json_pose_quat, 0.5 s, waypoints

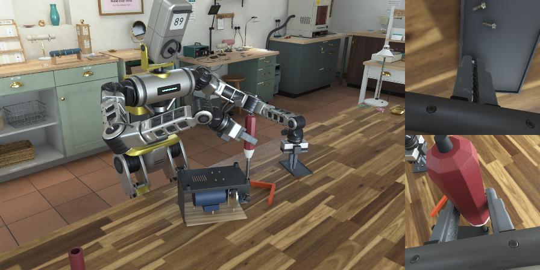R 571 -16 1073, 25 79 -56, 95 -30 0, 33. L 468 417 787, 1 1 -100, 57 82 1, 4. Base. Camera 1279 -859 1531, -69 62 -38, 67 75 0
{"right": {"position": [0.571, -0.016, 1.073], "rotation": [0.277, -0.713, -0.523, -0.376], "gripper": 0.033}, "left": {"position": [0.468, 0.417, 0.787], "rotation": [0.003, 0.297, 0.955, 0.004], "gripper": 0.004}, "base": [0.000, 0.000, 0.000]}

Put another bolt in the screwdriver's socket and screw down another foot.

{"right": {"position": [0.571, -0.016, 1.071], "rotation": [0.278, -0.712, -0.523, -0.377], "gripper": 0.024}, "left": {"position": [0.467, 0.417, 0.781], "rotation": [0.002, 0.297, 0.955, 0.002], "gripper": 0.007}}
